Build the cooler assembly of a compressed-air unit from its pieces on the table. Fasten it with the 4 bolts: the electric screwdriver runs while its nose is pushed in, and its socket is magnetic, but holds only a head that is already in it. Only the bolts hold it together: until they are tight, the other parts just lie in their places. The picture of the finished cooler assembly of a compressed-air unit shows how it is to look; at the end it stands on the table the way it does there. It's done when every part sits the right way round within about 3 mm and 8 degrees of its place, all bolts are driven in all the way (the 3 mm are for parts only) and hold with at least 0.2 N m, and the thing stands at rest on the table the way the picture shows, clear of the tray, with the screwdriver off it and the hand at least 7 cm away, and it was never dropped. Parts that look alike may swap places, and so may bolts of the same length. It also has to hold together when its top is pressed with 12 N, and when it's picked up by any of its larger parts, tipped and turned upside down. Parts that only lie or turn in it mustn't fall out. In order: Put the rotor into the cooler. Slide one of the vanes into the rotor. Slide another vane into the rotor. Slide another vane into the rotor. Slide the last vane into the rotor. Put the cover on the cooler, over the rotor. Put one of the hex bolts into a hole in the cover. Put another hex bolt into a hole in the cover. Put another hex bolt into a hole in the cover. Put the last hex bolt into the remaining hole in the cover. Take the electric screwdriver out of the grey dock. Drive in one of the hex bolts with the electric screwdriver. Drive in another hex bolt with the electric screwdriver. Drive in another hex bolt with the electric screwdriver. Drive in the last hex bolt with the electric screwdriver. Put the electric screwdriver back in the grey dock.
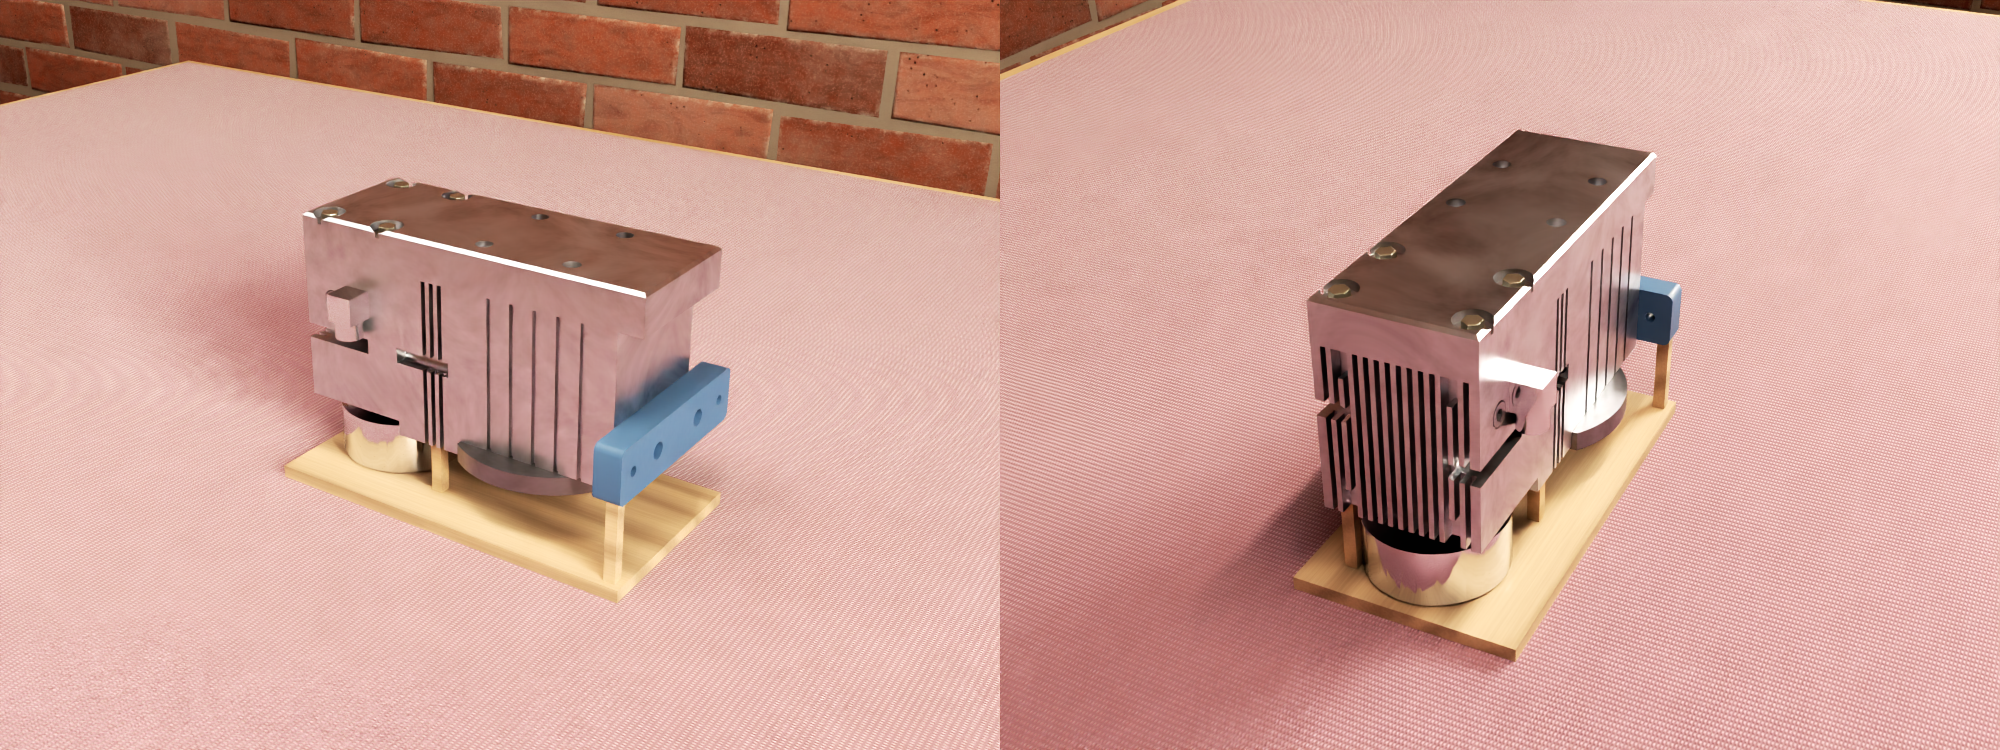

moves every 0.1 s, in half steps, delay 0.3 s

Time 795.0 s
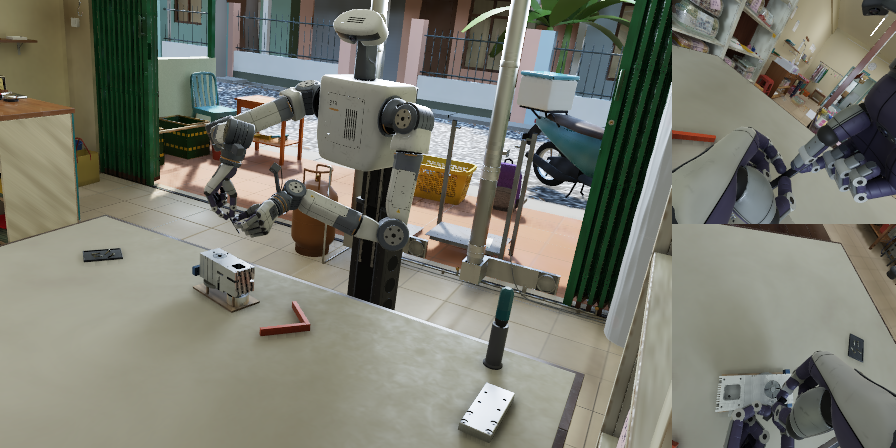C520 R437633627539592498410538477000t516540623i516556623m507544565r490541558l479540552e417595712 L439641627409535476474500597000t518463606i518443607m506456564r490458557l478458551e554650660

Rm500501499r499501499l500501499
Rt500503499r499501499
hold
hold
hold
Rr500501500
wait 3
Rt500505499i501495499 Lt500498499i500502499
Rt500506498 Lt500499500i500501500
Ri501494498 Lt500502500i500498500
Rt500506498 Lt500505501i499496500
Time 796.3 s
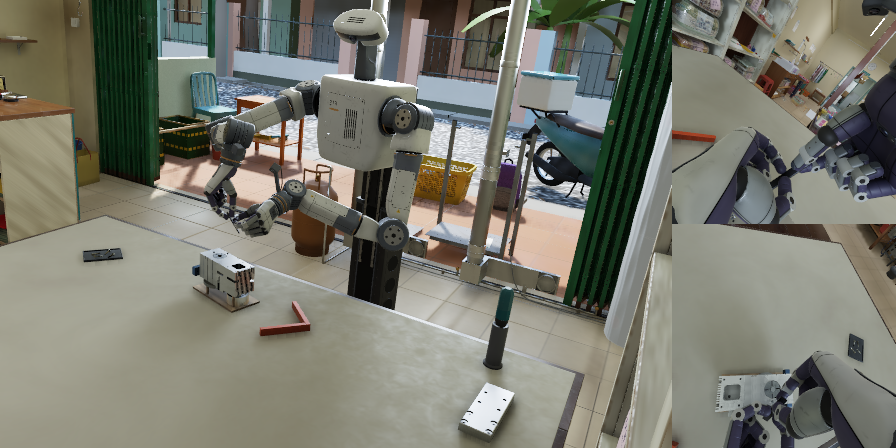C520 R437633627539592498410538477000t516540623i516555623m507545563r490543556l478542551e417595712 L439641627409535476474500597000t518463606i518443607m506456564r490458557l478458551e554650660

Lt500508500i499492500m500500502r500501502l500501501
Ri501494498 Lm500501506r500503503l501502503
Lm500500506r500501506l501503504
Lt500502500m500500506r500500505l500501505
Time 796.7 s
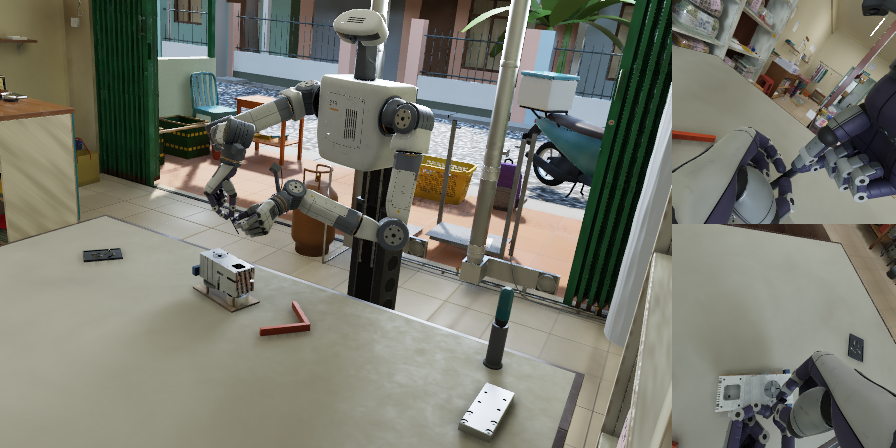C520 R437633627539592498410538477000t515541623i517555624m507545563r490543556l478542551e417595712 L439641627409535476474500597001t518465606i518441607m506456564r490458557l478458551e554650660

L502498501m500500505r500500503
L509496503r500500502l500500503
L523492506r500500502
L539488511l500500502
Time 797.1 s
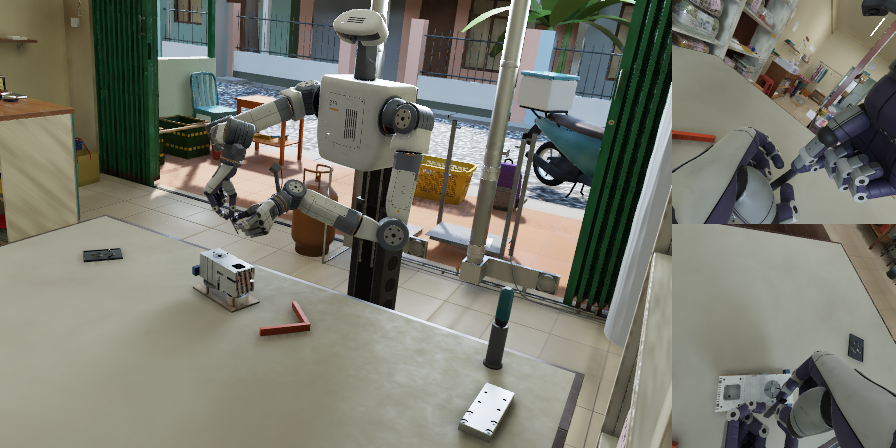C520 R437633627539592498410538477000t515541623i517554624m507545563r490543556l478542551e417595712 L439641627409535476474500597011t518471606i517435608m506456571r490460563l479461556e554650660

Rt501506498 L551482516r500500502l500500501
L558478518e549502502
L548480514
L525490507
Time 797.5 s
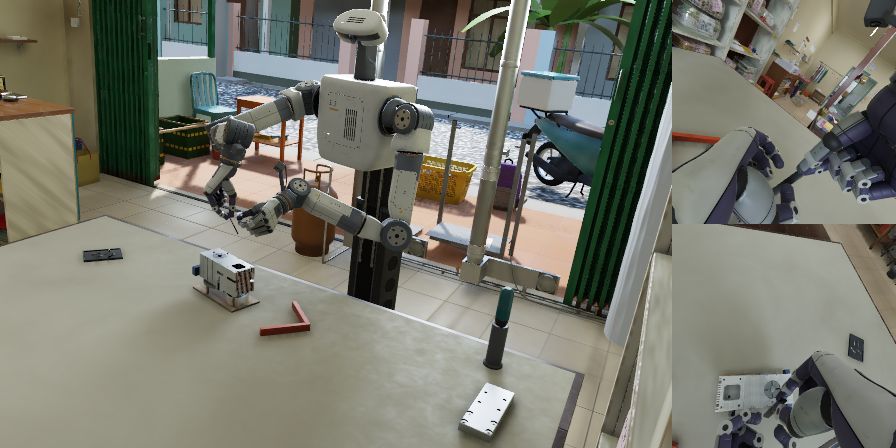C520 R437633627539592498410538477000t515541623i517554624m507545563r490543556l478542551e417595712 L443639629410535476474500597011t518472606i517435608m506457574r490460565l478461559e558651661

R500500500 L506498500
hold
hold
hold
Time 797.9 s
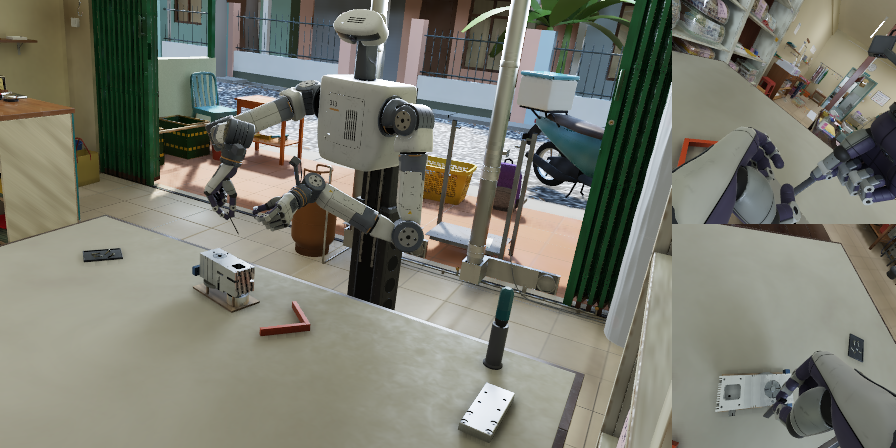C520 R437633627539592498410538477000t515541623i517554624m507545563r490543556l478542551e417596712 L452635631409535476474500597011t518472606i517435608m506457574r490460566l478461559e565651662

hold
hold
Rt502506498
hold
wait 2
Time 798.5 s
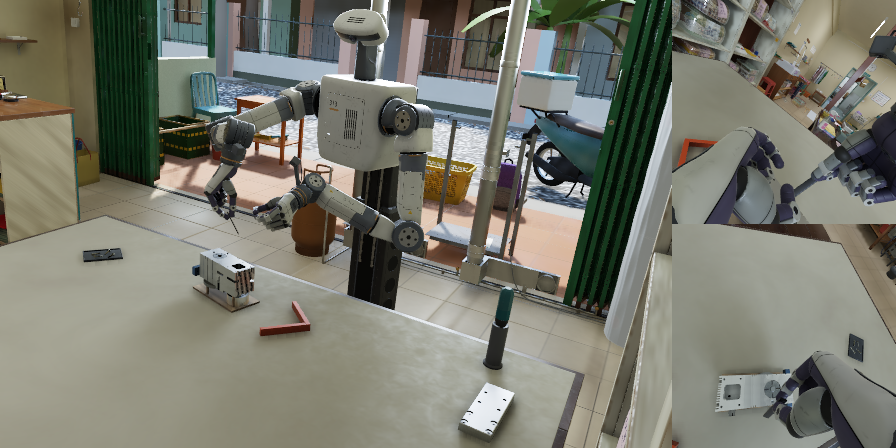C520 R437633627539592498410538477000t515541623i517554624m507545563r490543556l478542551e417596712 L452636631409535476474500597011t518472606i517435608m506457574r490460566l478461559e565651662

hold
hold
hold
hold
hold
hold
hold
hold
hold
hold
hold
Rt501506498
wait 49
L505494503
L514488504
L525482499498502499500
R501500502 L533478490496506495500
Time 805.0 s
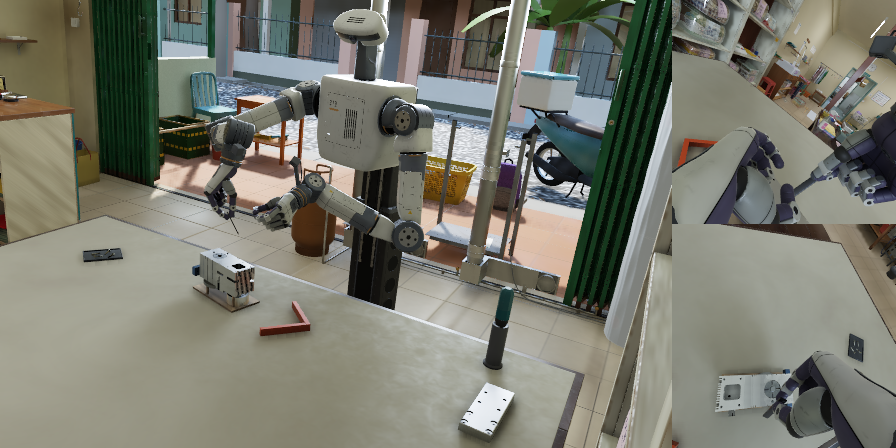C520 R437633627539592498410538477000t516541623i517554624m507545563r490543556l478542551e417596712 L452635631409535476474500597011t518472606i517435608m506457574r490460566l478461559e566651662

R497504503494498500500 L538480474495512491500e544484453
R492508507488496502500 L541484458491518486500
R486512509482492501500 L539492442488522483500
R483514512475490501500 L536498433487526479500e573440402
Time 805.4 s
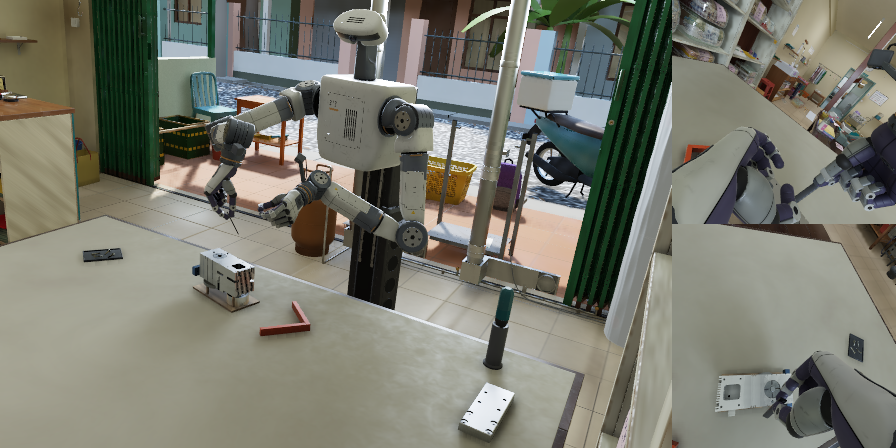C520 R437633627539592498410538477000t516541623i517554624m507545563r490543556l478542551e417596712 L457632631410536477476501597011t518472606i517435608m506457574r490460566l478461559e569650660

R477518515470486499500 L535502424487528477500
R476522518466486500500 L535504424485528477500
R476524518465486500500 L535504422485528477500e574402414
R478522517465486500500 L535506424487528477500
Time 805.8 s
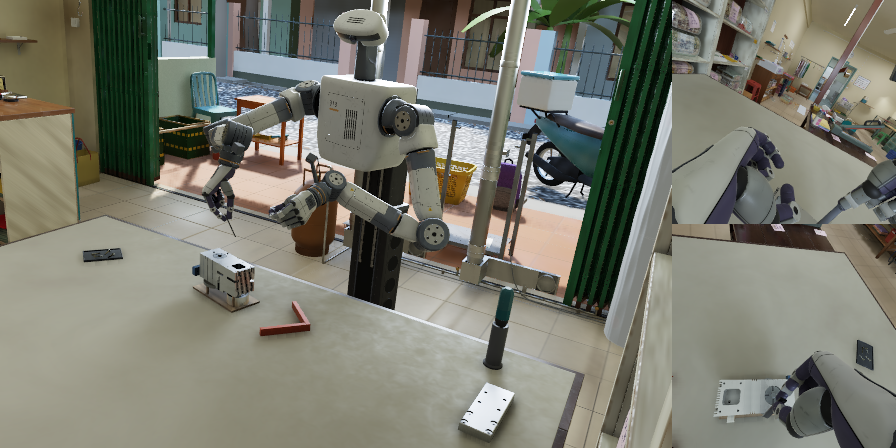C520 R434636628539592489411533468000t516541623i517554624m507545563r490543556l478542551e413599720 L465631621412545487491510599011t518472606i517435608m506457574r490460566l478461559e582642644

R476522518465486500500 L535506424487528477500
R476522518465486500500 L535508424487528479500
R476522518465486500500 L533506425487528479500
R476522518465486500500 L533506425487528477500
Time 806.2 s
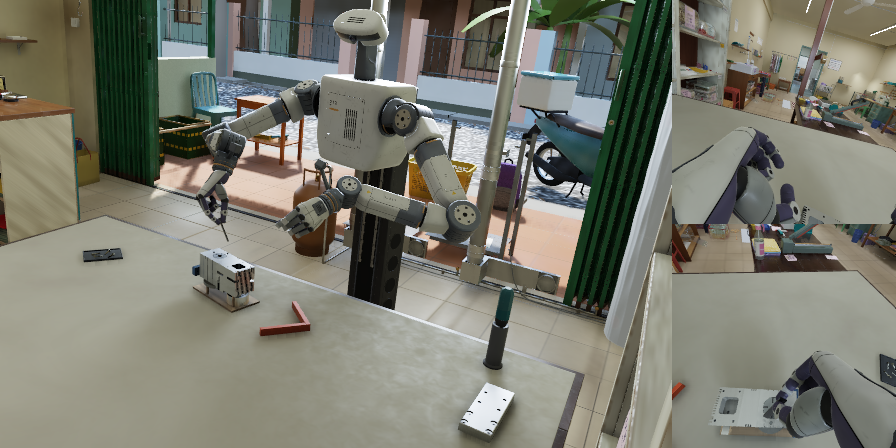C520 R430640631540587471416523452000t516541623i517554624m507545563r490543556l478542551e409606736 L472632605419559499514520597011t518472606i517435608m506457574r490460566l478461559e597623626

R478524517467486502500 L531506430487526479500
R481524514471488501500 L527506437488522481500
R487526512479492500500e504508539 L521504452491516486500
R490524509485496500500 L515502466493512490500
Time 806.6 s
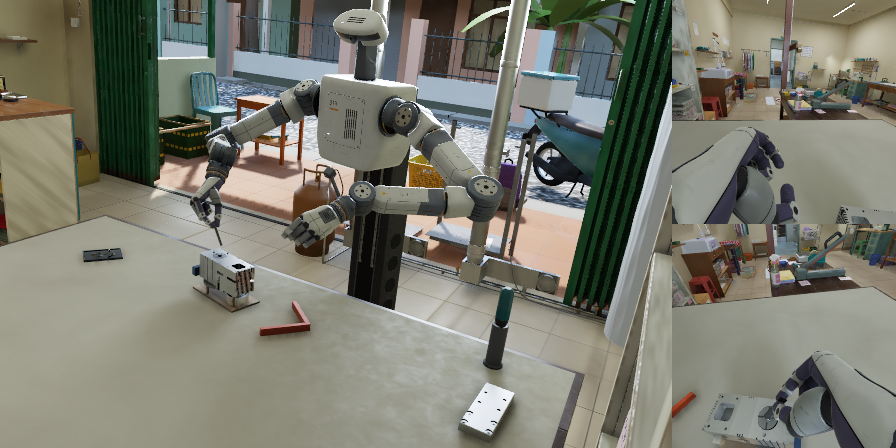C520 R425644634544578455421509439000t516541623i517554624m507545563r490543556l478542551e409612752 L480634590430571508536525590011t518472606i517435608m506457574r490460566l478461559e605602616

R495518504491498499500 L509502481
R498512501
R500506500
Ri501493498
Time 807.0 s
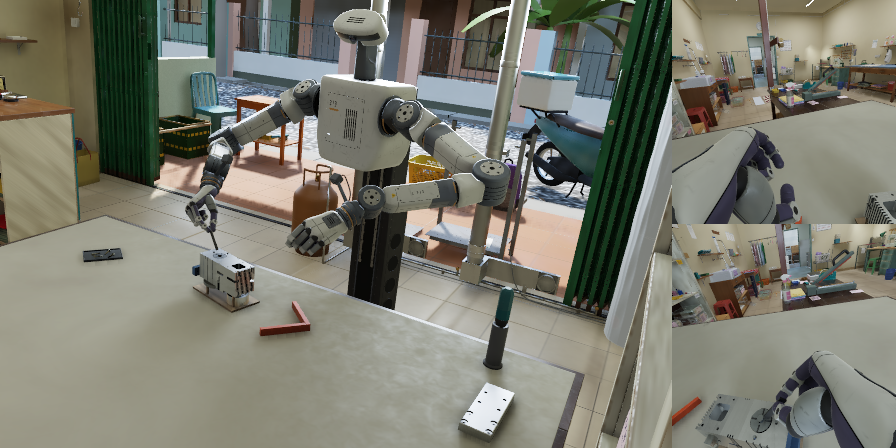C520 R422649636547570446426498433000t516541623i517554624m507545563r490543556l478542551e410614761 L485635579440579512551527582011t518472606i517435608m506457574r490460566l478461559e606591612

hold
R500500500
Rt502507498
Ri501493497
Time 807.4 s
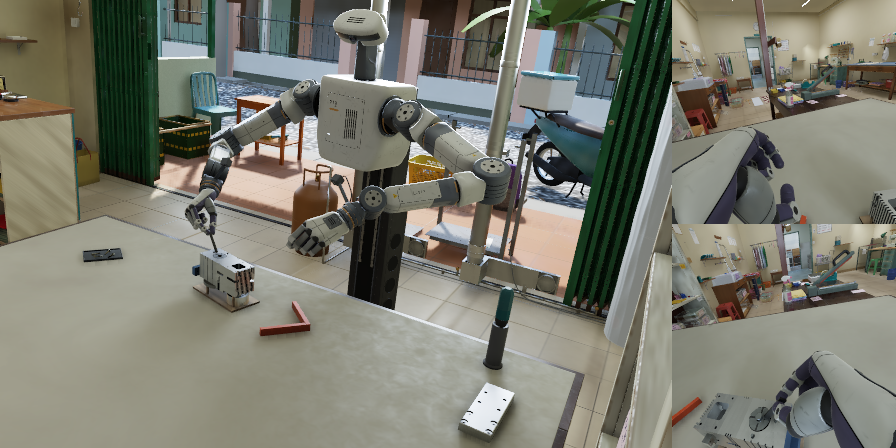C520 R422650636547569445426498433000t516541623i517554624m507545563r490543556l478542551e411615762 L485635579440579512551527582011t518472606i517435608m506457574r490460566l478461559e606591612

hold
hold
hold
hold
hold
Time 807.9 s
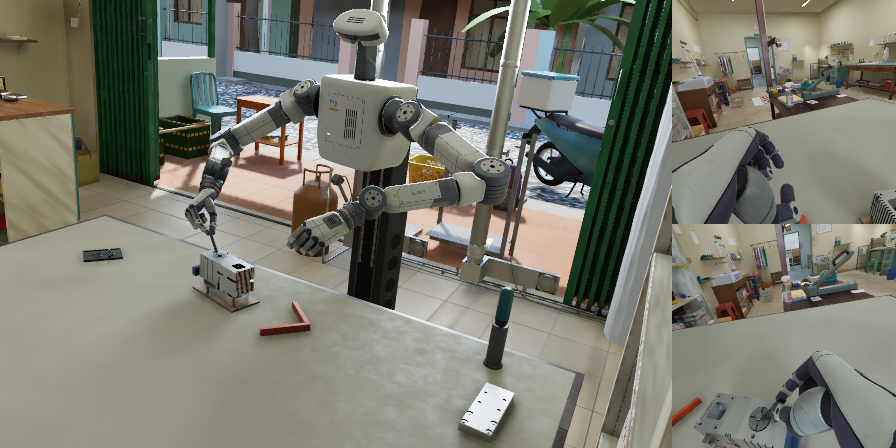C520 R422650636547569445426498433000t516541623i517554624m507545563r490543556l478542551e411615762 L485635579440579512551527582011t518472606i517435608m506457574r490460566l478461559e606591612

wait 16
Rt501508498
hold
hold
hold
hold
Ri501492497
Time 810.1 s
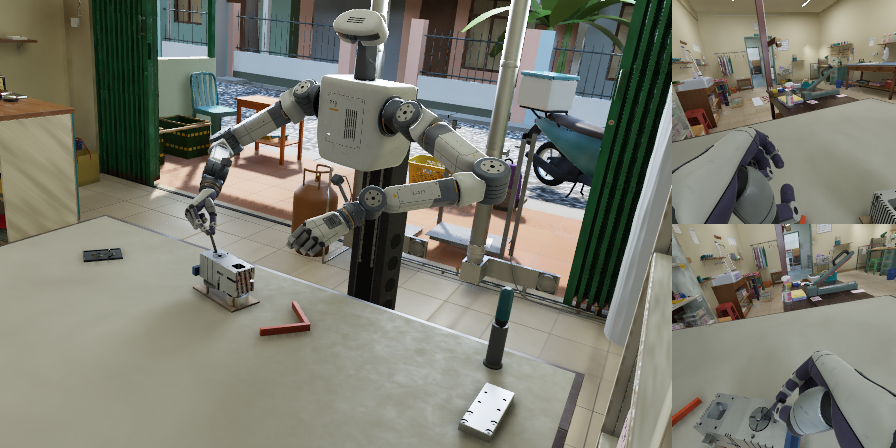C520 R422650636547569445426498433000t516541623i517554624m507545563r490543556l478542551e411615762 L485635579440579512551527582011t518472606i517435608m506457574r490460566l478461559e606591612

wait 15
Rt501508497
hold
hold
hold
hold
